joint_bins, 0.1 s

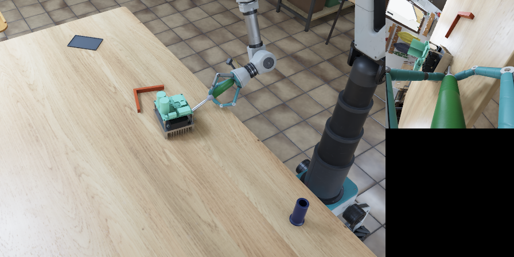R joints 34 67 -123 94 -63 -75 -23, 380 -408 38, 92 -10 -38, -37 5 -93, 23, tips 0 -17 165, 14 9 165, -16 10 166. Torso joints 489. Base. Camera 1096 591 1141, -38 -58 -72, -84 54 1

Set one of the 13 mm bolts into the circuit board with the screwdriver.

128 128 128 128 128 129 128 11 128 128 128 128 128 128 128 128 128 128 128 128 128
